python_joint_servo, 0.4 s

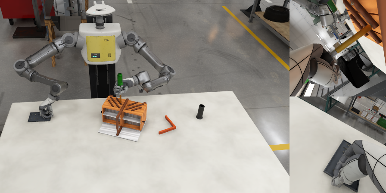R joints 33 66 -57 127 37 -106 153, 533 -387 6, 20 10 -97, 7 -99 -9, 0, tips 19 44 122, 20 57 123, 7 47 74, -11 44 66. L joints 39 48 -31 101 -69 29 44, 673 79 279, 89 -45 -5, 45 89 5, 0, tips 22 -64 115, 22 -41 73, 6 -39 73, -10 -36 67. Torso joints 635. Base. Camera 2077 -5 1333, -78 15 -60, 15 99 5
right.servo_j([0.584, 1.152, -0.988, 2.215, 0.644, -1.856, 2.671])
right.gripper.move(0.000)
right.move_thumb(0.019, 0.044, 0.122)
right.move_index(0.020, 0.057, 0.123)
right.move_middle(0.007, 0.047, 0.074)
right.move_ring(-0.011, 0.044, 0.066)
left.servo_j([0.685, 0.836, -0.541, 1.762, -1.212, 0.515, 0.766])
left.gripper.move(0.000)
left.move_thumb(0.022, -0.064, 0.115)
left.move_index(0.022, -0.041, 0.073)
left.move_middle(0.006, -0.039, 0.073)
left.move_ring(-0.010, -0.036, 0.067)
torso.move(0.635)
base.move(0.000, 0.000, 0.000)

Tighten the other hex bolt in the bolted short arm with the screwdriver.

right.servo_j([0.584, 1.150, -0.990, 2.212, 0.644, -1.855, 2.670])
right.move_thumb(0.019, 0.046, 0.121)
right.move_index(0.020, 0.055, 0.123)
right.move_middle(0.007, 0.047, 0.075)
left.servo_j([0.683, 0.835, -0.543, 1.762, -1.214, 0.513, 0.765])
left.move_thumb(0.025, -0.071, 0.110)
left.move_index(0.022, -0.049, 0.060)
left.move_middle(0.006, -0.049, 0.061)
left.move_ring(-0.011, -0.047, 0.059)
